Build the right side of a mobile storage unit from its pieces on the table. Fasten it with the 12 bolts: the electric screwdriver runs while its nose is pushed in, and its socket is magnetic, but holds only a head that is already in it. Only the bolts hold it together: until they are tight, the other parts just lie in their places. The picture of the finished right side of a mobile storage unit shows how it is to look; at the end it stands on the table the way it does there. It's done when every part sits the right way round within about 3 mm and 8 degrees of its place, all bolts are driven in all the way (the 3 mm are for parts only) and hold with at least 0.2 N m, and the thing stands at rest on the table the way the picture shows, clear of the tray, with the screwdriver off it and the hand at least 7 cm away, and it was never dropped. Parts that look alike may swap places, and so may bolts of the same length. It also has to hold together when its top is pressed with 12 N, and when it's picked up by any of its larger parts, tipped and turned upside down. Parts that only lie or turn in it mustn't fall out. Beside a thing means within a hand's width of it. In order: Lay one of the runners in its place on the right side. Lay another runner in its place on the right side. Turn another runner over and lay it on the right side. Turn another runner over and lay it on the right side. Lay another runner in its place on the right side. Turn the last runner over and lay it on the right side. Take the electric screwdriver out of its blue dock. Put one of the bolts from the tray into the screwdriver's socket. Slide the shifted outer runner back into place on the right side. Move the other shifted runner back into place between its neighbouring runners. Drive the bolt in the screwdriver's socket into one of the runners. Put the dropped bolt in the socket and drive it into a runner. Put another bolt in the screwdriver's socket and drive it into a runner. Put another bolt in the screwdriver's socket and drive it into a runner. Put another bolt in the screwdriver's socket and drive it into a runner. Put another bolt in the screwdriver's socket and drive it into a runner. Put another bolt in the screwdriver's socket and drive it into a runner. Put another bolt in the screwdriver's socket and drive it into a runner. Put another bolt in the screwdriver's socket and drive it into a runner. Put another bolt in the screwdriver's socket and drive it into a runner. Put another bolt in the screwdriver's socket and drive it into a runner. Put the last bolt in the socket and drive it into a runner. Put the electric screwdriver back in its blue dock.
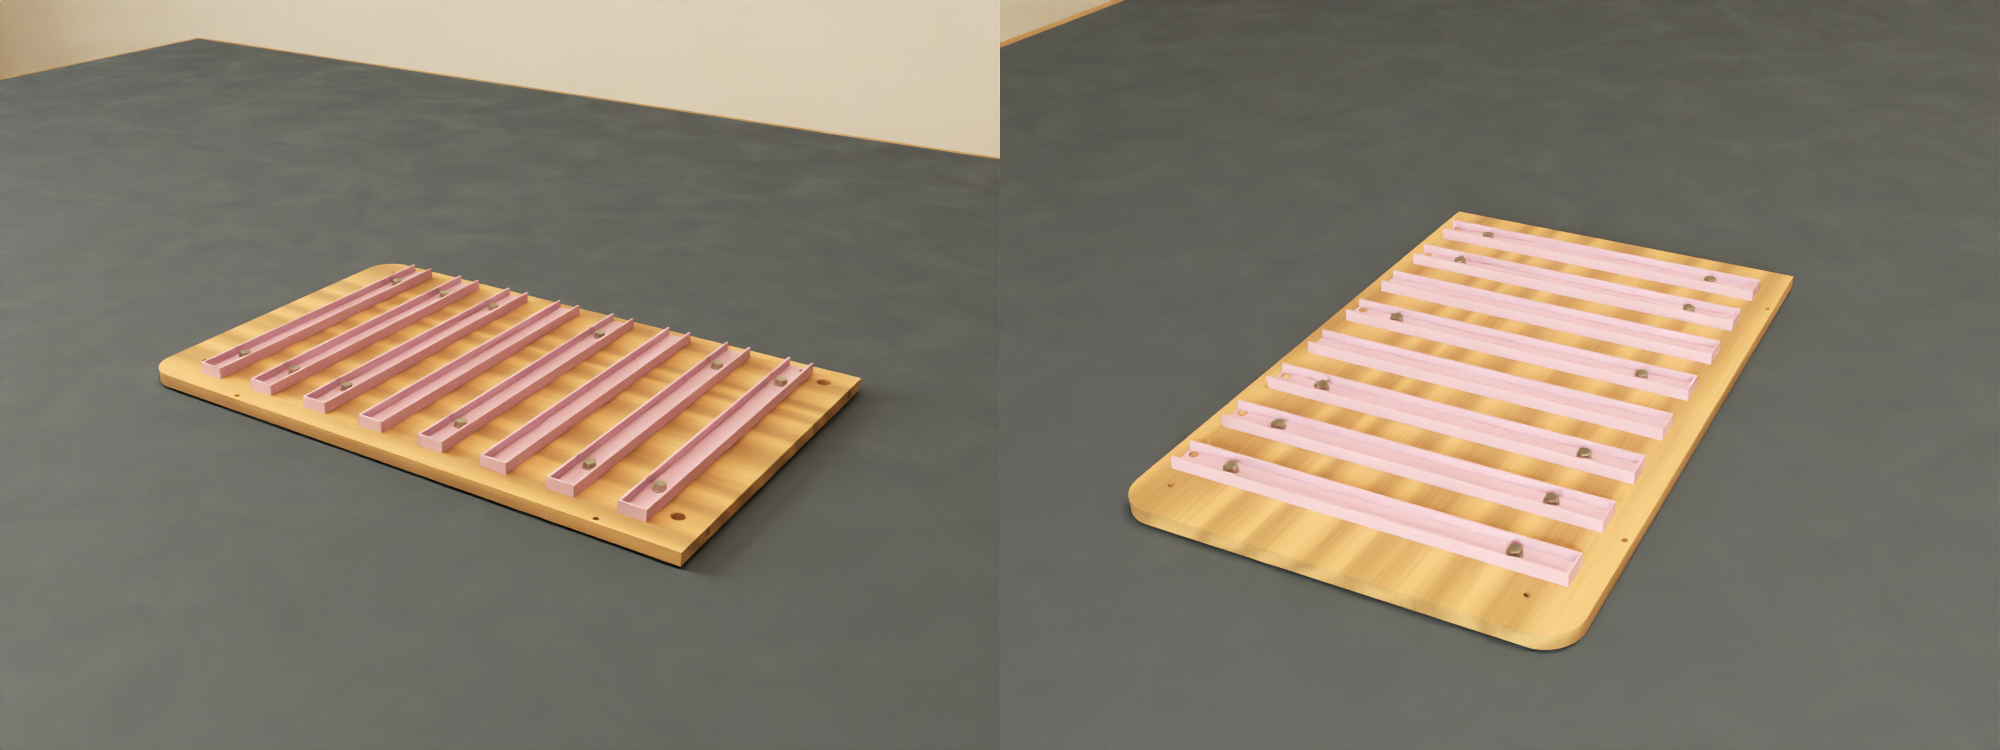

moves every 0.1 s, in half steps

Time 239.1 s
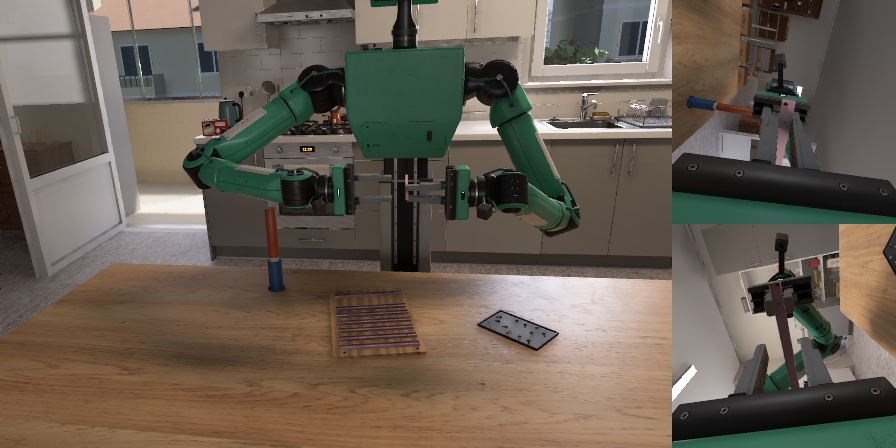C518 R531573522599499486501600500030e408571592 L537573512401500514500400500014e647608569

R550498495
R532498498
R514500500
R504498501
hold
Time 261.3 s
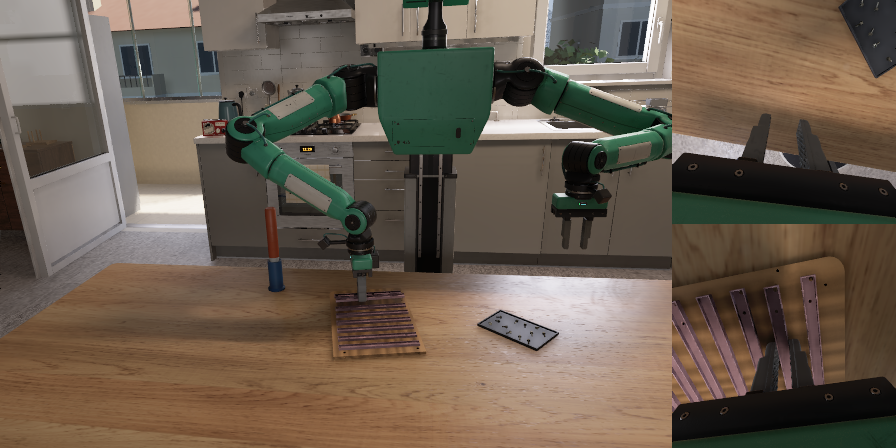C518 R512649536501600500496500600014e440549576 L641616528501600499401501514031e719558578

R496500501
hold
hold
hold
hold
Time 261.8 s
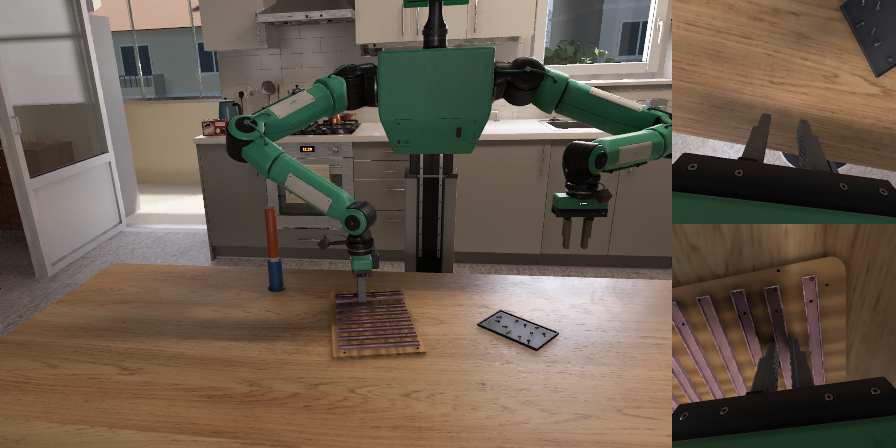C518 R512649536501600500496500600014e441549576 L641616528501600500401501514031e719558578

hold
hold
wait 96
R496500503500500502500
R494502503
R494504503500500502500
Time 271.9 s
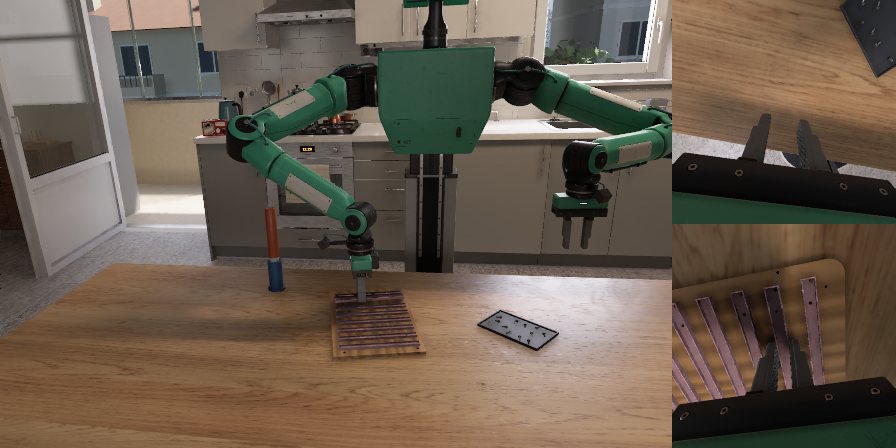C518 R512649536500600500496500600014e441549576 L641616528501600499401501514031e719558578

R496504503
R500504502
R500504502
R500504502
R498504502
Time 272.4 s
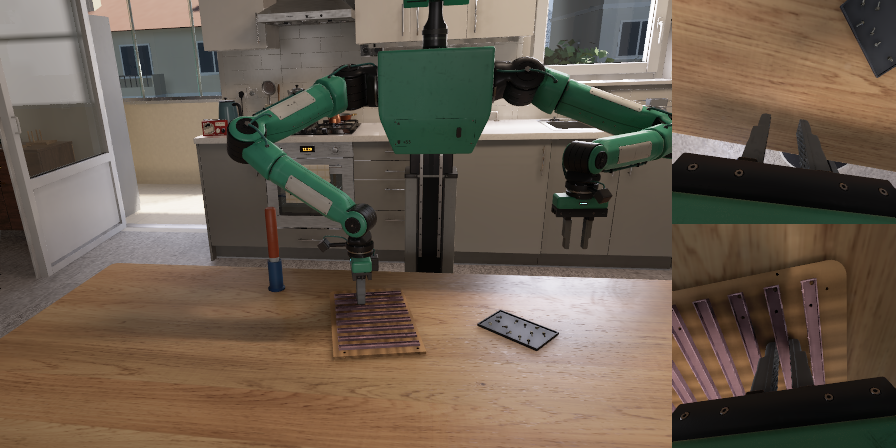C518 R511651536500600500496500600014e441550576 L641616528501600499401501514031e719558578

hold
hold
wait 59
R498502500500500500511 L491500497
L478502490500502500500
L455506475500514500540
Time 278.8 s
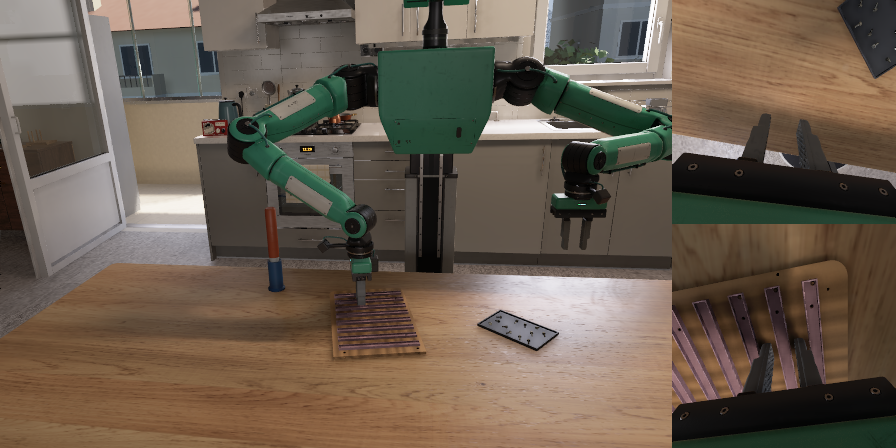C518 R511651536500600500497500600025e441550576 L639616527501600500401501514031e717560576

R500500502 L434510461500536500540
R500492502 L420512451500556500540
R501476504 L414512448500570500532
R497452505500494500500 L412512450500578500500
R489428508500486500500 L415510454500580500500
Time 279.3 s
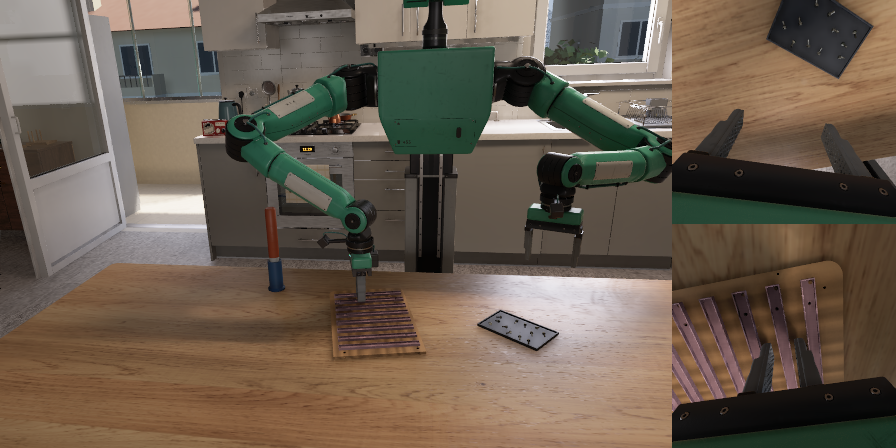C518 R511646536500600500495500600025e440547576 L619620514501600500421500561090e700571560

R482412513500474500528e470442515 L417510454500580500500
R473404517500462500500 L414512450498580502500
R467400520502452500500 L414514448498572502500
R461398523502446500500 L418516449498560500500
R459400523500442500500e462436547 L434516459498540500500
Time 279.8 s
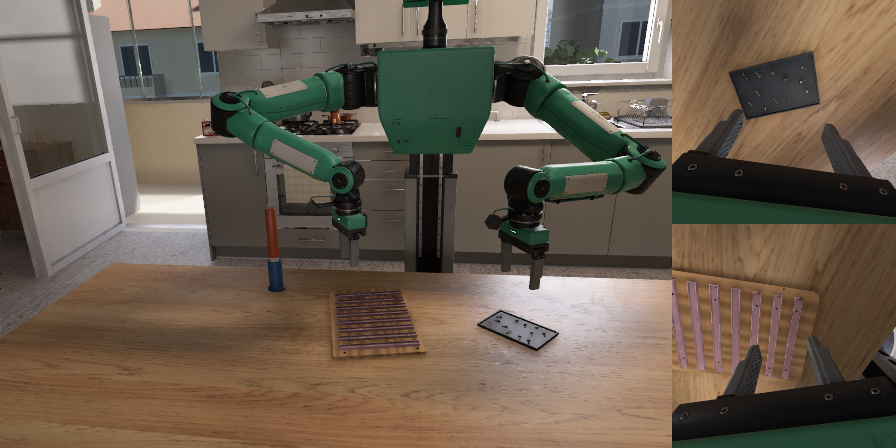C518 R504622540500600500460500592053e430532585 L597624500501600500476500597090e679572544

R461402523500440498500 L457516473e451506478
R461402523500438500500 L480512487500504500500
R459404523502436500500e469452556 L493508497
R452408525502438500500 Le498500498
R438422531500438500500 Le502508500
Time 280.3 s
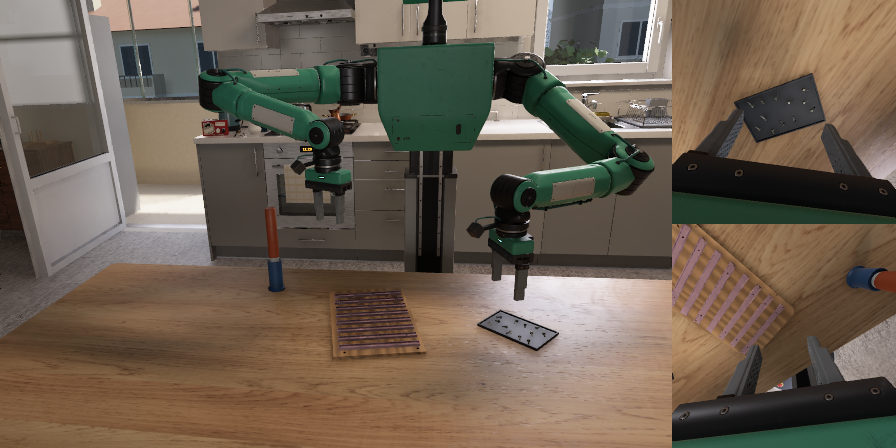C518 R492596546500600500417500556053e420518601 L590626496501600500484500599090e671571542

R426442541500440500500 Le503516495
R415460545500442500500e468504607
R407482551500446500500 Le501504496
R403496551500450500500e481510613
R407506551502460502500
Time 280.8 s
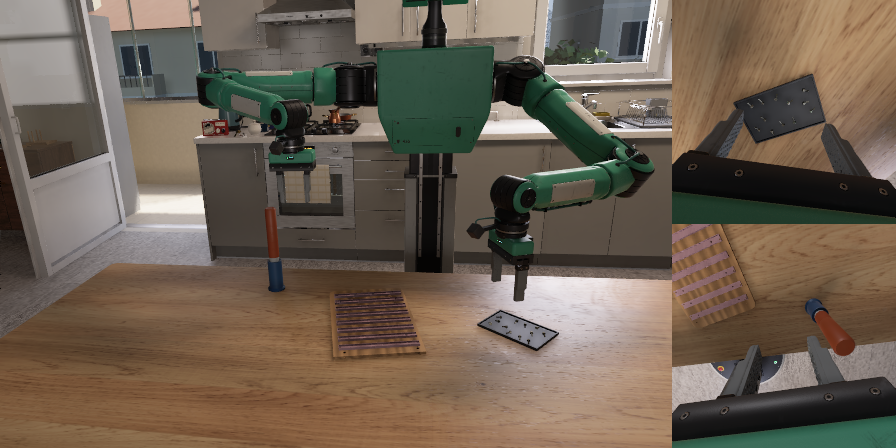C518 R469588558501600499400501509053e412519631 L590627497501600500483500599090e672573541

R416498543500474502500
R433502536500488502500
R452502525500496502500
R474502513
R491500506
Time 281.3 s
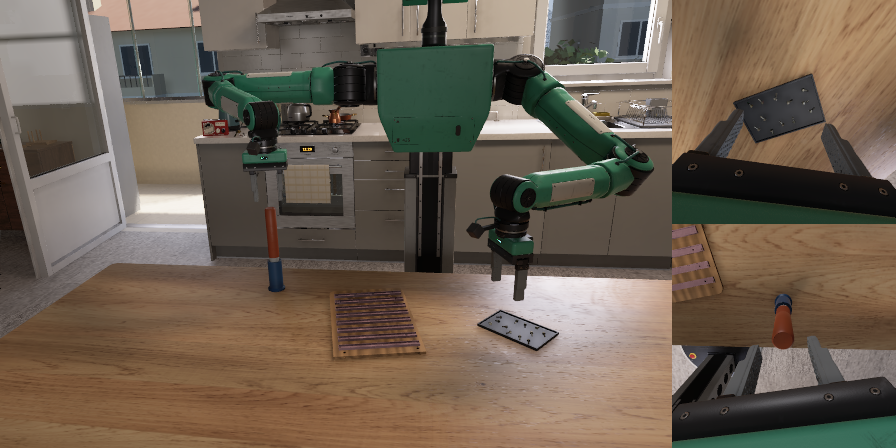C518 R453589565500600500400500496053e412521648 L590627497501600500483500599090e672572541

R500498502500500500500
hold
hold
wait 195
R503502504 L502502502498502502500
R505514503 L504512501498508502500
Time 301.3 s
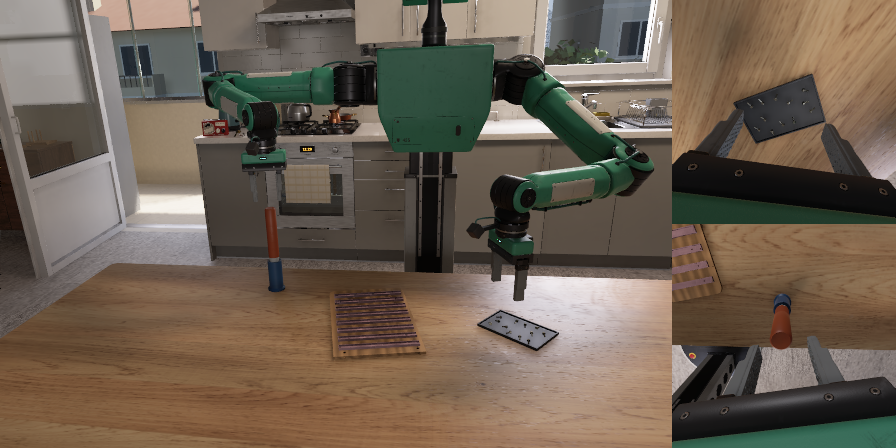C518 R453589565500600500400500496053e412521648 L590627496500600500484500599090e672572542

R507532505 L508522501500520500460
R507552505 L512528498500540500460
R505566505 L511530496500558500460
R504574501 L513528496500570500460
R504572501 L515526495500574500460
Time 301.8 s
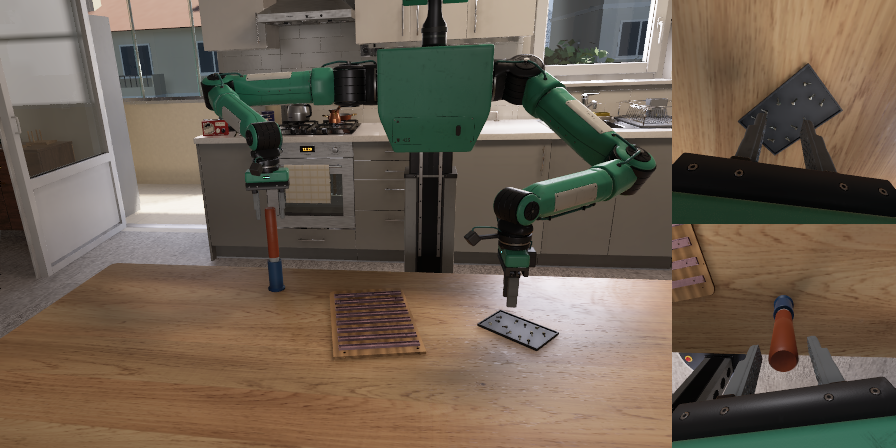C518 R454604566500600500400500496053e412523645 L592634496500600500524500597028e673571542

R502556502 L517524495500576500500
R502538502 L517520493500576500500
R500524502 L519518493500576500500
R500516502 L519518491500576500500
R502506500 L520516488500576500500
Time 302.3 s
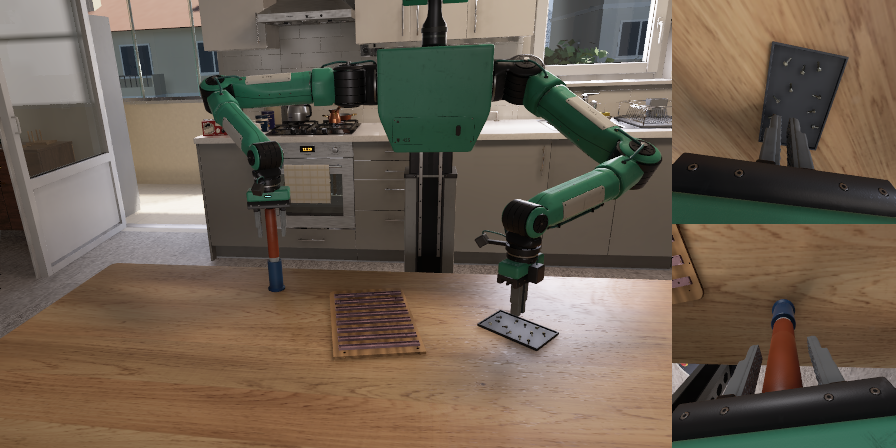C518 R454615566500600500400500496053e412524642 L597640493500600500580500559008e675568540

R502500500500500500460 L522514486500576500500
R502498502500500500460 L524516486500576502500
R502496502500500500460 L524518488500574502500
R502496502500500500468 L523522490500568500500
L517522491500556500500
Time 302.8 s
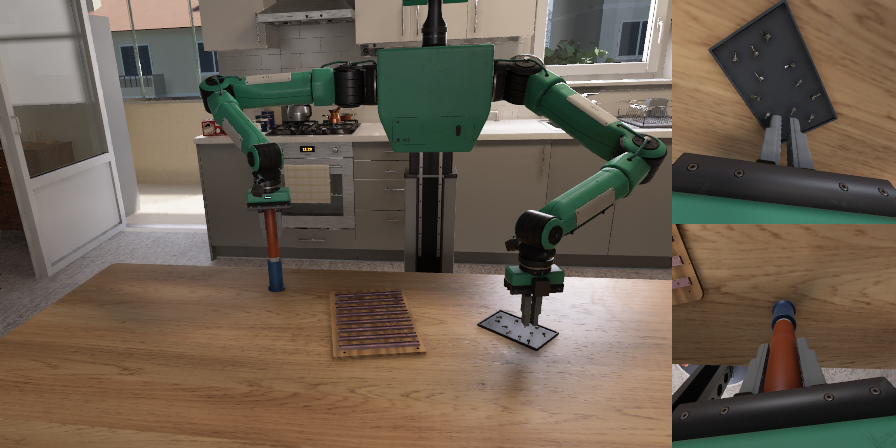C518 R454615566500600500400500496030e412524641 L602645489500600500600500497008e677565539

L511524494500534500500
L506520499498514500500
L502512502
L502502502500500500500
hold
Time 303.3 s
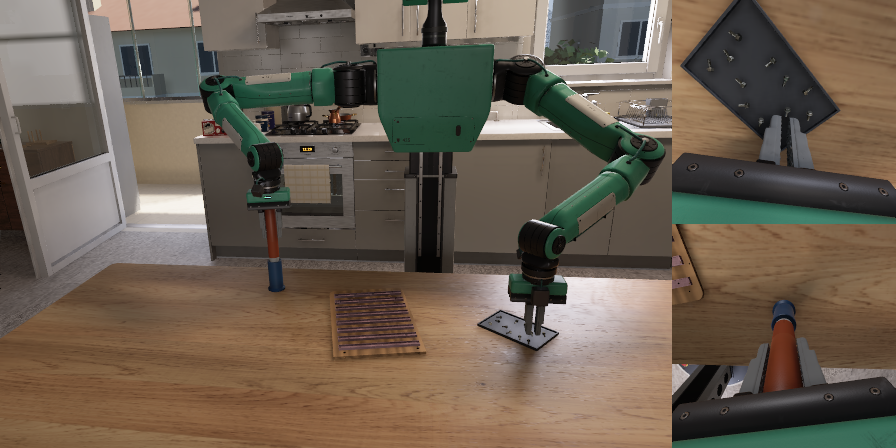C518 R454615566500600500400500496030e412524641 L603650488500600500598500481008e676565540

hold
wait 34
R502494502 L502500502
R502486502 L502506502
R502470502 L503512504500498500500
R502450502 L503512504
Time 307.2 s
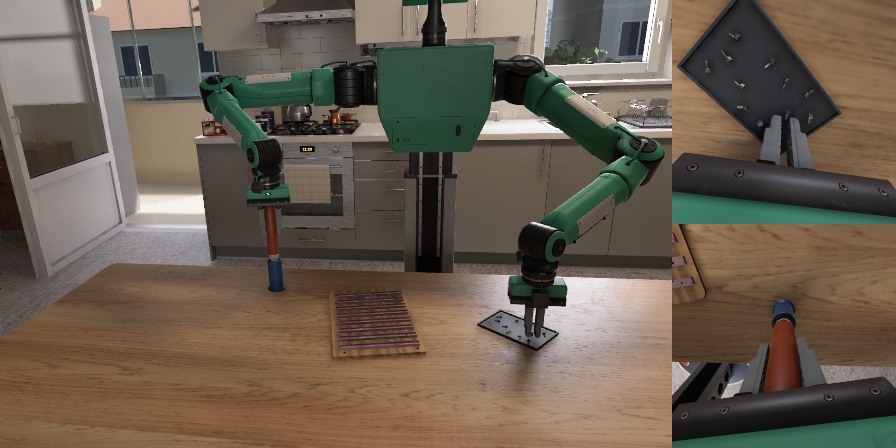C518 R454611566500600500400500496030e412524642 L603651489500600500598500482008e676566540

R501432504 L503508504
R503414504 L502506502
R504402501 L502504502
R504404501 L502502502
R504416499
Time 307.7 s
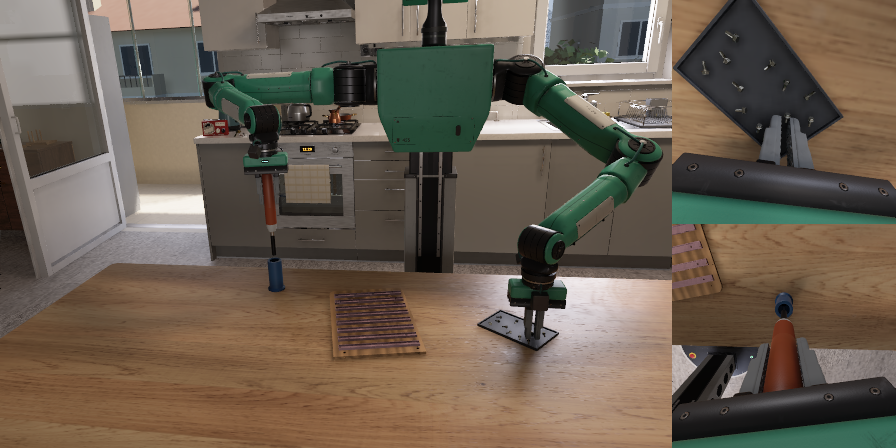C518 R454589566500600500400500496030e412522648 L603652489500600500598500482008e676567540

R504438499
R502458500
R502478500
hold
hold
hold
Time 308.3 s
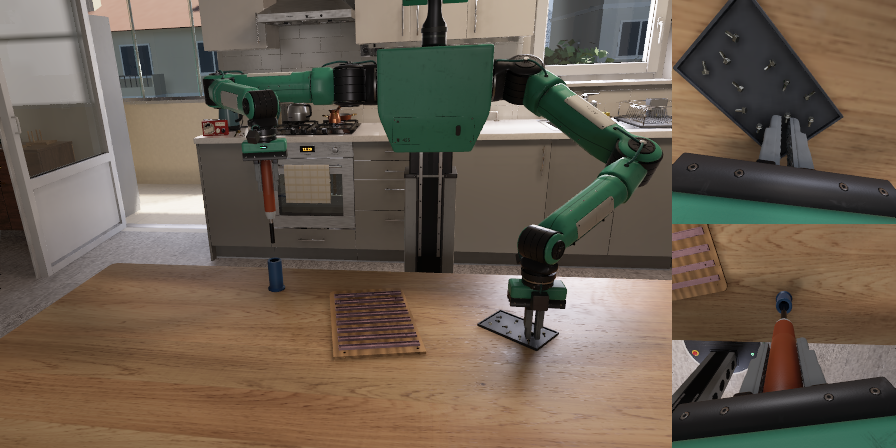C518 R454582566500600500400500497030e412521649 L603652489500600500598500482008e676567540

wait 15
L503498504
L503496504
hold
L504498501
hold
